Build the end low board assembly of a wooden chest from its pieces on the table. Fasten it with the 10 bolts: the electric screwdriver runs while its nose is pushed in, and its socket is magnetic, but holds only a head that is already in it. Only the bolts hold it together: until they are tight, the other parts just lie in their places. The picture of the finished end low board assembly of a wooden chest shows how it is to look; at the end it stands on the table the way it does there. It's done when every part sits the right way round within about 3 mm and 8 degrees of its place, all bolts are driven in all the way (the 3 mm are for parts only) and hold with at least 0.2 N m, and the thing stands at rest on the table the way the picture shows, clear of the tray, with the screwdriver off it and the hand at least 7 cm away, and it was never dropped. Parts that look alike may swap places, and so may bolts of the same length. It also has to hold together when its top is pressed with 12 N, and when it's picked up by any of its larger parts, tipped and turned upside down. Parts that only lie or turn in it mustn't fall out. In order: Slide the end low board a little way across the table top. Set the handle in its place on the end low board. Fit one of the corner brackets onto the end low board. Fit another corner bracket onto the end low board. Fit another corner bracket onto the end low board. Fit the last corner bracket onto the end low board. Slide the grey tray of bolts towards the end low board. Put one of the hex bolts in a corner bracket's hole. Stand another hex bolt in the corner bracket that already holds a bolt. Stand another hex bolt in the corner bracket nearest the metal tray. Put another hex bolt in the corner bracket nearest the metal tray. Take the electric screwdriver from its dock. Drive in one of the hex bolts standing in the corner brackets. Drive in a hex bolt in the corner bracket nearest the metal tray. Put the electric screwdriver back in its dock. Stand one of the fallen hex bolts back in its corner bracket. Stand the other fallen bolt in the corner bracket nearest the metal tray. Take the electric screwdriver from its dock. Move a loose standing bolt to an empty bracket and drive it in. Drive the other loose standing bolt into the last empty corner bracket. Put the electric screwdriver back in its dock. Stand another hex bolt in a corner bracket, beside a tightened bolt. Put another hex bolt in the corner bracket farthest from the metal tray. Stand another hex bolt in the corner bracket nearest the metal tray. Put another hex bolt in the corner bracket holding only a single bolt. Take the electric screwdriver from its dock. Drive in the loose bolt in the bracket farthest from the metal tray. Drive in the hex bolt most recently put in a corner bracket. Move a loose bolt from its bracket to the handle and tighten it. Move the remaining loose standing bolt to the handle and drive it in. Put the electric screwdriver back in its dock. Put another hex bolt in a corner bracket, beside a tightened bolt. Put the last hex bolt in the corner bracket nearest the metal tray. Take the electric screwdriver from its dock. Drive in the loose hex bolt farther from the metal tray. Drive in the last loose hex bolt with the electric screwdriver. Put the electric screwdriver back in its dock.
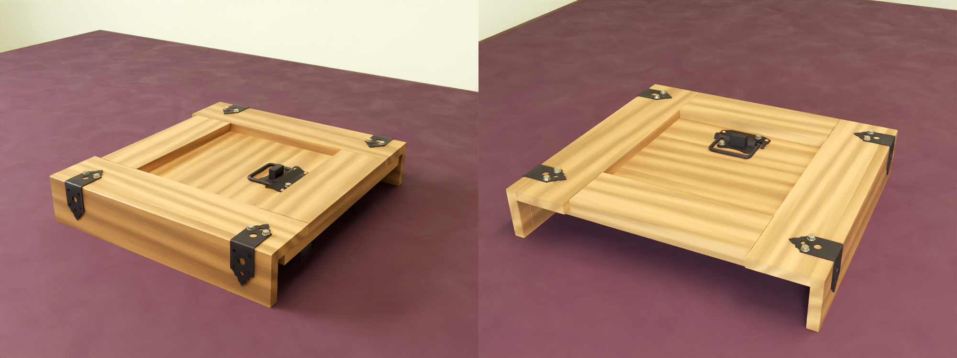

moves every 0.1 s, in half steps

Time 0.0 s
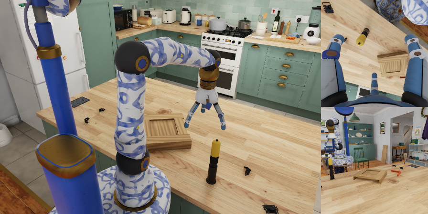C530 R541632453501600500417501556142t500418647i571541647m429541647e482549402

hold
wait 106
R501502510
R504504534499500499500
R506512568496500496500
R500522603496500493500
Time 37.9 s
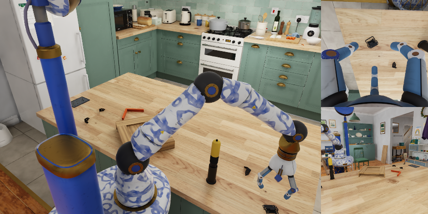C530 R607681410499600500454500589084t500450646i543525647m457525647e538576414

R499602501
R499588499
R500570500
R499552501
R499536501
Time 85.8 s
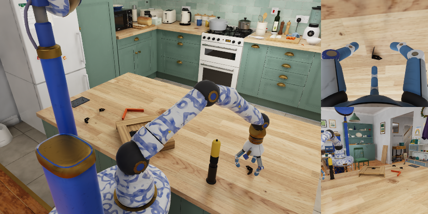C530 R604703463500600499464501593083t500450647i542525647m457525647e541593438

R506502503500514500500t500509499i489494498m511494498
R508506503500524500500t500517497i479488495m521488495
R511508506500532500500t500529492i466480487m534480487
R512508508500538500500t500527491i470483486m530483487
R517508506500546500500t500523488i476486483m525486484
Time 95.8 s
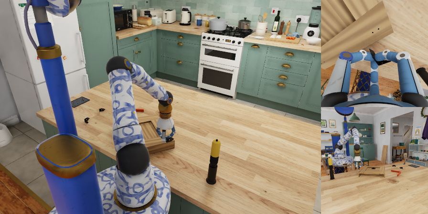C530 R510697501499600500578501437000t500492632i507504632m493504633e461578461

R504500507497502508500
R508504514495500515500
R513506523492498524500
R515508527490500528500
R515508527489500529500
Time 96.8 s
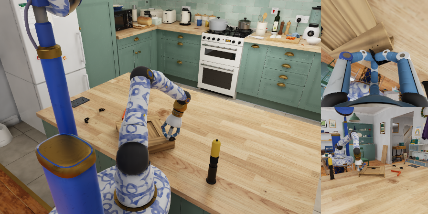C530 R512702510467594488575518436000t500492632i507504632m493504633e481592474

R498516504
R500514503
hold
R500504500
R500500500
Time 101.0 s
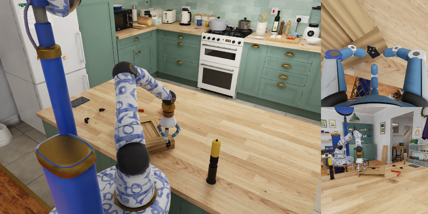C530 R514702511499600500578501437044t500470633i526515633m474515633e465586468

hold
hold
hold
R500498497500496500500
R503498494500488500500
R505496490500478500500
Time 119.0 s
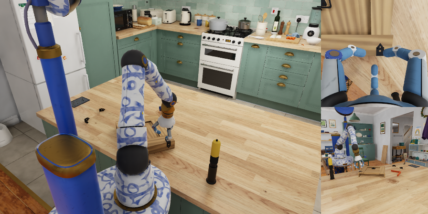C530 R510695513492598521598511486044t500470633i526515633m474515632e477571456

hold
hold
B500503500
B500508500
B500515500
B500521500
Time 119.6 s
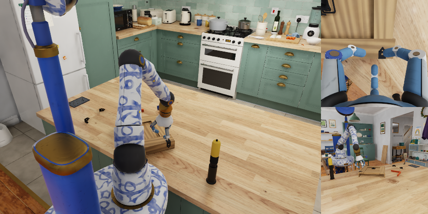C530 R506695516492598521598511486044t500470633i526515633m474515632e474571458

B501527500
B501532500
B500537500
B500542500
B501546500
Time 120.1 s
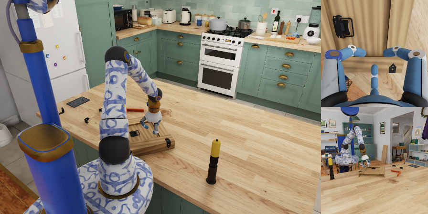C530 R490695527492598521598511486044t500470633i526515633m474515632e459571469

B501549500
B501551500
B500552500
B500553500
B501552500
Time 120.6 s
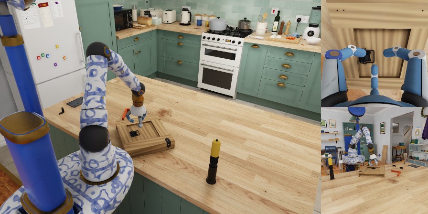C530 R468695544492598521598511486044t500470633i526515633m474515632e438571485

B501552500
B501549500
B500546500
B500543500
B501539500
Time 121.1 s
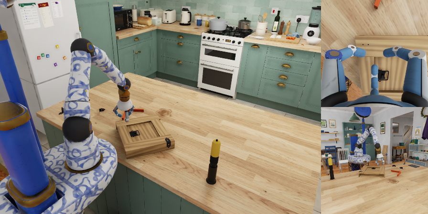C530 R450695557492598521598511486044t500470633i526515633m474515632e417571500

B501534500
B500528500
B500522500
B500516500
B500509500
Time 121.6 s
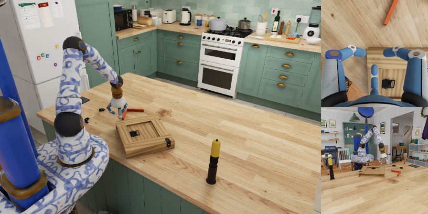C530 R438695566492598520598511486044t500470633i526515633m474515632e406571509

hold
hold
hold
hold
hold
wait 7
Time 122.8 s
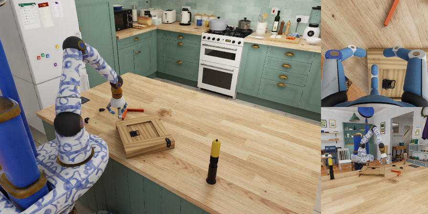C530 R438695566492598521598511486044t500470633i526515633m474515632e405571509

R490500504t500498500i502501500m498501500
R468502513497500500500
R443504523494498497500t500497502i504502503m496502503
R424506532492498497500t500497503i503502504m497502504
R414504536492498497500t500496505i504502506m496502506
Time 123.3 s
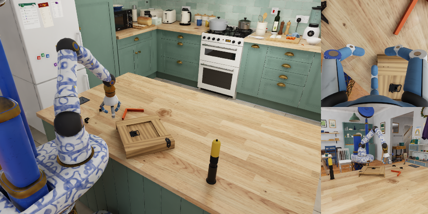C530 R425696571493598516599509486053t500466635i530517636m470518635e397573511

R411502536492498497500t500495505i504502505m496502505
R408502536492496497500t500497504
R411504536492496497500t500495506i504502506m496502506
R411506536492498497500t500497503i502501503m498501503
R410506535492498497500t500495505i505503506m495503506
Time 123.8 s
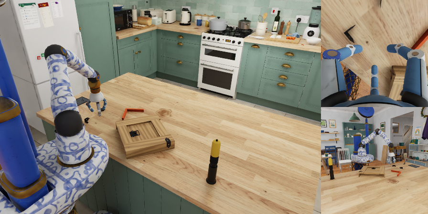C530 R401697581497600507599504488065t500460643i535520643m465520643e381581514

R410506535492498497500t500499501i501501502m499501502e443544509
R411506533492496497500t500494503i505503503m495503503
R417508531494496497500t500497502i501501501m499501501
R431508526494498497500t500492502i505503501m495503501
R451510521496500498500m496502501
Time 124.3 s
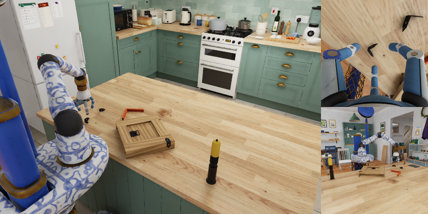C530 R381699588500600501599500490076t500454646i540523646m460523646e369593517

R473516512
R490518504
R499510501
hold
hold
hold
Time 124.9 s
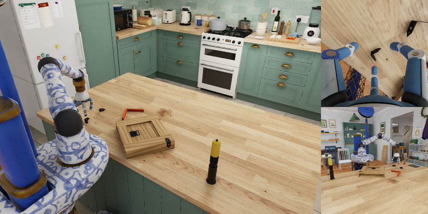C530 R378702590500600500599500490083t500450646i543525646m457525647e367597518

hold
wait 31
R500500500500494500500t500501500m501500500
R500502500500484500500
R501502499500474500500t500503500i497498500m503498500
R501502499500464500500t500509499i488493498m512493498
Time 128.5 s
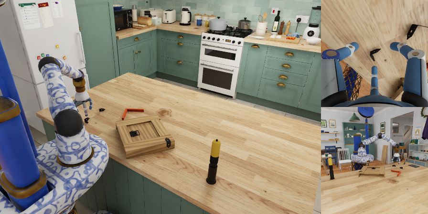C530 R378702590500600500600500498082t500451646i542525646m458525647e368596518

R501504499500454500500t500518497i477487495m522487495
R501504499499444501500t500530492i465480486m535480486
R500504497499438501500t500498499i504503500m496502500
R502504496500436500500
R502504496500434500500t500490499i508505494m492505494
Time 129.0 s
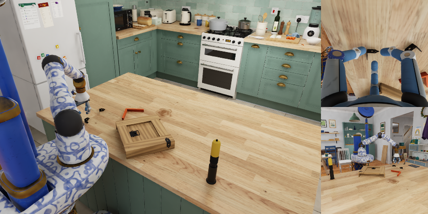C530 R377703591500600499589501545037t500469643i521512641m479512642e372594520

R501504499500434500500t500504493i502501490m498501490e511498503
R501504499500434500500t500509497i496497499m504498499
R501504499500434500500t500515492i488492495m512493495
R501504499500434500500t500512493i487492495m514492495
R501506499500432500500t500515489i480489486m520488486
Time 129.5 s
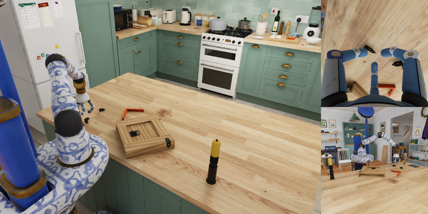C530 R376705592500600499547500588034t500474637i522512636m478513637e376593521

R501506499500432500500t500491500i507505498m493504498
R501504499500434500500t500488502i514508502m486508502
R501504499500434500500t500496502i509505504m491505504
R503504497500434500500t500498499i506503502m494504501
R503504497500434500500t500501499i500500501m500501500
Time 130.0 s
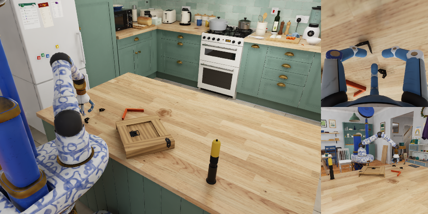C530 R374706592501600500479500598037t500473633i523513632m477513633e382592522

R503504497500436500500m499500500
R502504496500438500500t500503500i499500500
R503504497499444499500t500507498i495497497m504497498
R501502499499452499500t500511496i489493494m511494494e507502505
R500502500499460501500t500515492i482489488m519490488
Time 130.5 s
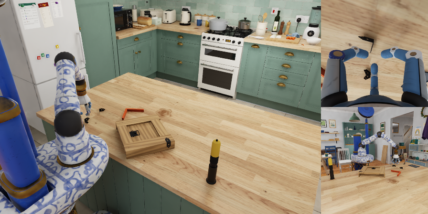C530 R372707590502600500432501573029t500478631i519511631m480511631e386592524

R499502499499468501500t500513493i484491489m516491489
R501502499500476500500t500508497i490495495m510494495
R501500499500484500500t500489507i512507510m488506510
R501500499i512509510
hold
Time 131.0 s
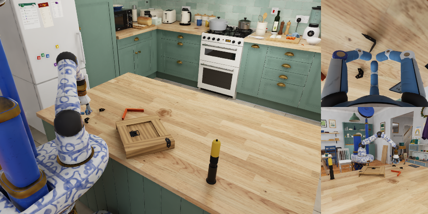C530 R372708589501600500418501558019t500481631i515508630m485508630e388592524

Ri505503502
hold
hold
Rm500501500
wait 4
R500502497
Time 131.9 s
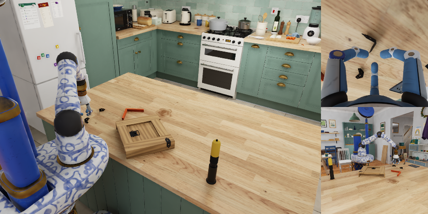C530 R372708589501600500419501558030t500477633i519511632m480512633e388592524

R499514490
R498526483
R498536486
R500538492
R501532499
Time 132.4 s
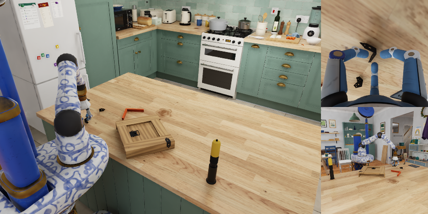C530 R372716586501600499419501558030t500477633i519511632m480512633e387595525

R501520501
R500510500
hold
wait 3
Rt500504500i497498500m504498500
Rt500505500i496498500m505497500
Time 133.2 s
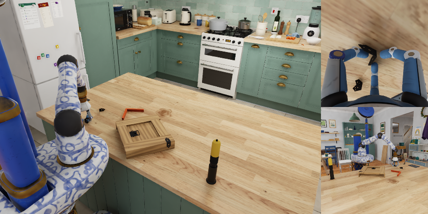C530 R372718586501600500419501558029t500477633i519511632m481511633e387597526

Rt500505500i496498500
Rt500504500i496498500m505497500
Rt500504500i496498500m505497500
Rt500504500i496497500m505497500
Rt500504499i496497500m505497499
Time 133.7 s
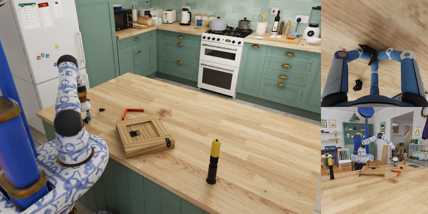C530 R372718586501600500419501558014t500485633i513508633m488507633e387597526

Rt500504499i496497500m505497499
Rt500504500i496498500m505497500
Rt500504500i495498500m504497500
Rt500504500i495498500m504497500
Rt500499500i495497500m501499500
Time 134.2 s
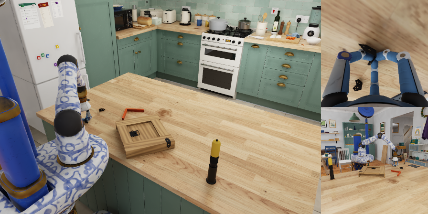C530 R372718586501600500419501558002t500490633i508505633m494504633e387597526

Rt500501499i499499498m502499498
Rt500503498i496498496m505497496
Rt500506497i494497494m508496494
Rt500505497
hold
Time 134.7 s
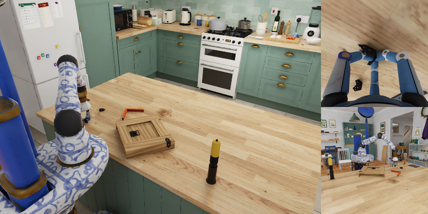C530 R372718586501600500419501558000t500491632i507504632m495503633e387597526

hold
hold
R500492500
R499468499
R502440496
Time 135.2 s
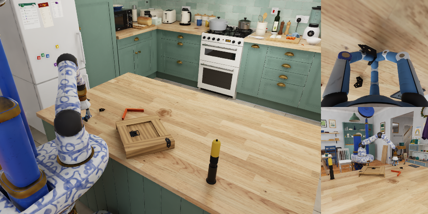C530 R372713586501600500419501558000t500491632i507504632m495503633e387595525

R512418495
R527418494500508500500
R550440495500526500500
R572470493500542500500e518474484
R591490492500550500500
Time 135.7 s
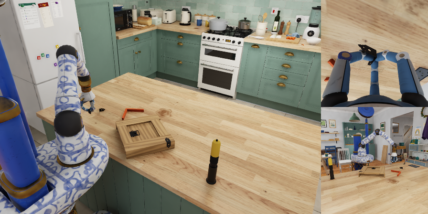C530 R385699585501600501433500574000t500491632i507504632m495503633e392583519

R599496490499552499500
R605500487499554499500
R607502486499554499500
R607502486500552500500
R608502487500552500500
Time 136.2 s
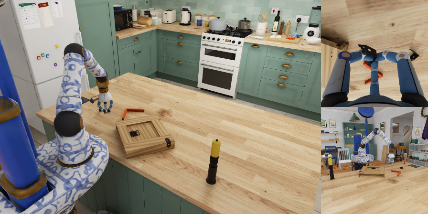C530 R415699583501600500477501597000t500491632i507504632m495503633e402581518

R607498488500552500500
R602498487499552499500
R602498487500552497500
R605498487501552499500
R604498486500552500500
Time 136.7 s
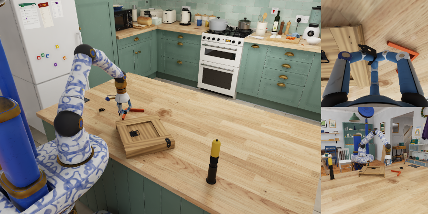C530 R444698579501600499525501597000t500491632i507504632m495503633e412582519

R604498486500552500500
R601498485501552499500e535518508
R602498484501552499500
R604496486501552499500
R607496488500552500500
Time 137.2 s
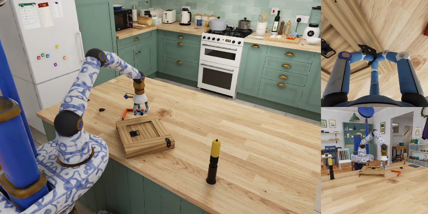C530 R474698575500600499568500573000t500491632i507504632m495503633e424587521

R604498488500552500500
R600500487501548499500
R587500488501542499500
R571500491501534499500
R553500492501526499500
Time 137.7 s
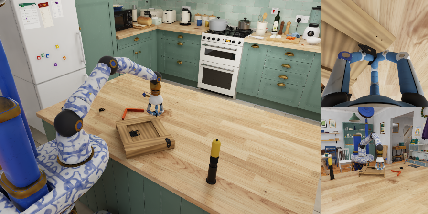C530 R498698571500600499591500542000t500491632i507504632m495503633e437597522

R536500494501518499500
R516500496500510500500
R504500499
hold
hold
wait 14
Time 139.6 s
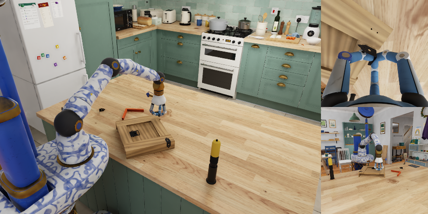C530 R501698570500600499593500536000t500491632i507504632m495503633e440599522

R496500504502500496500
R488500514503500489500
R478500523505500482500
R469504531509500475500
R466506537511500471500
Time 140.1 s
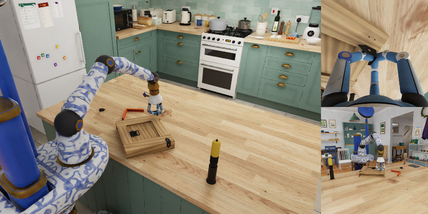C530 R498698575512599503593488536000t500491632i507504632m495503633e431596524

R466504537511500471500
R469502531509500475500
R478506523506500480500
R488510514503500486500
R494514505
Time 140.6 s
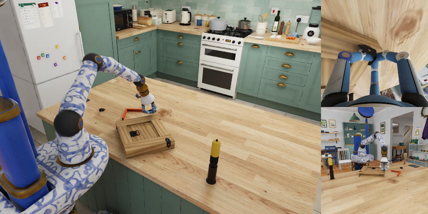C530 R492699583532594510588467534000t500491632i507504632m495503633e417595527

R499514501e493510507
R501516499
R500512497
R500506497
hold
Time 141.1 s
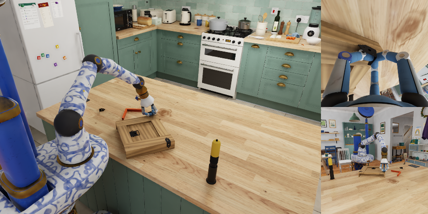C530 R492702582532594510588466534000t500491632i507504632m495503633e417597528

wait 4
R500500500
R501502499
R501504499
R501504499
R501502499
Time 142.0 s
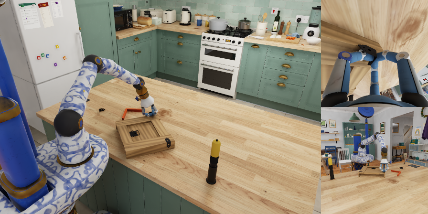C530 R492703582532594510588466534000t500491632i507504632m495503633e417597528

R501502499
R501504499
R500500500
hold
hold
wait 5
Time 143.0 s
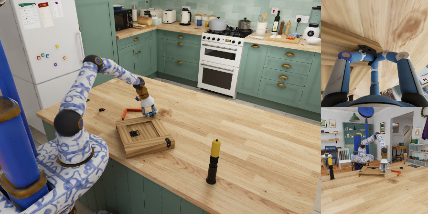C530 R492703582532594510588466534000t500491632i507504632m495504632e417597528

R501500499500500503500t500502499i497498498m503498498
R500500497498500507500t500501500i499500500m501500500
R499498499497500511500t500499500i501500500m499500500
R499498501495500513500t500498500i501501500m498501500
R500500500495500513500t500500499i500500499m500500499
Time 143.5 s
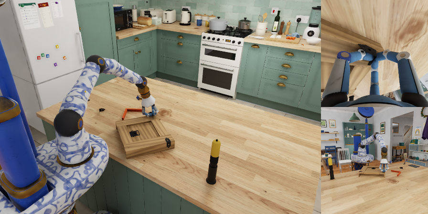C530 R492703582525597508590474535003t500489632i508505633m494504633e421598528

R500500500498500513500t500499499i500500499m500500499
R500498500498500513500t500495500i504502500m496502500
R500500500495500513500t500488500i509505500m489506500
R501502499495500513500t500494500i505503500m493504500
R501502499495500513500t500493500i507504500m491505500
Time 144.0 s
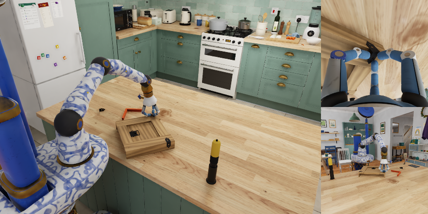C530 R491704582514599504592486535019t500480632i514508632m486509633e427600527

R503500500495500513500t500498500i503502500m496502500
R501502501495500513500t500493501i508504500m492504500
R503504500498500513500t500496501i504502501m496502500
R503502500498500513500t500492501i507504500m493504500
R500500500497500511500t500497500i503502500m497502500
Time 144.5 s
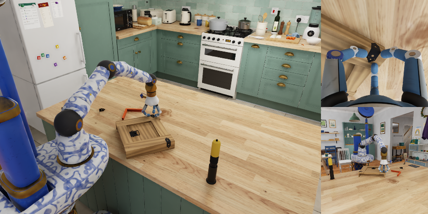C530 R491705582503600501593497536036t500472633i522513632m478513633e433604527

R496498498497500508500t500496500i505503500m495503500
R496490498
R496480498
R496480498
R499490499
